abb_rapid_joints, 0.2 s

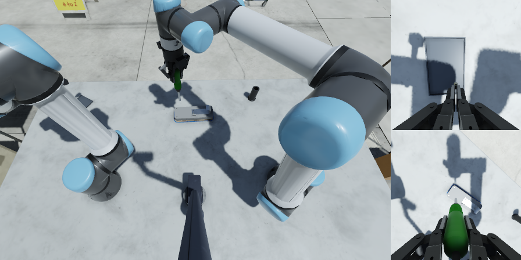R joints 40 15 79 94 90 2, 440 68 308, 1 0 -100, 61 -79 1, 31. L joints -51 11 120 127 86 99, 469 679 76, 2 -11 -99, -51 -86 8, 2. Camera -96 -1 845, 46 -1 -89, -2 -100 0
T_ROB_R: MoveAbsJ [39.7,15.1,78.7,94.4,90.3,1.8], vmax, fine, tool0;
T_ROB_R: g_MoveTo 31.2;
T_ROB_L: MoveAbsJ [-50.7,10.7,120.4,126.9,85.9,98.8], vmax, fine, tool0;
T_ROB_L: g_MoveTo 1.8;

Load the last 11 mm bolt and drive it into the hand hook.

T_ROB_R: MoveAbsJ [42.2,20.8,68.5,90.2,90.0,11.4], vmax, fine, tool0;
T_ROB_R: g_MoveTo 21.4;
T_ROB_L: MoveAbsJ [-50.5,8.8,120.5,117.2,78.7,88.2], vmax, fine, tool0;
T_ROB_L: g_MoveTo 0.0;
